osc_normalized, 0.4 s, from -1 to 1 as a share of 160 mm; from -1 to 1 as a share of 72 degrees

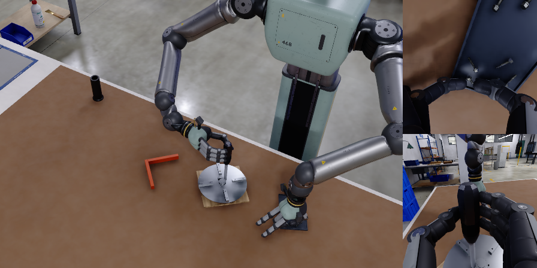R 450 -114 181, 11 99 -4, 99 -11 3, 23, tips 0 -21 145, 23 20 146, 0 19 146, -23 19 147. L 509 172 4, 3 -2 -100, -67 74 -3, 8, tips 0 14 129, 23 -102 130, 0 -12 130, -23 -95 135. Base. Camera 1499 333 1477, -61 -32 -73, -48 88 2

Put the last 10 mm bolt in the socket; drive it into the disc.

[0.000, 0.003, -0.002, 0.000, 0.000, 0.000, 0.88, 0.000, 0.000, 0.000, 0.000, 0.000, 0.000, 0.000, 0.000, 0.000, 0.000, 0.000, 0.000, 0.001, 0.002, 0.000, 0.000, 0.000, 0.000, 0.97, 0.000, -0.026, 0.000, 0.000, 0.000, 0.000, 0.000, 0.024, -0.001, 0.000, -0.031, -0.023, 0.000, 0.000, 0.000]
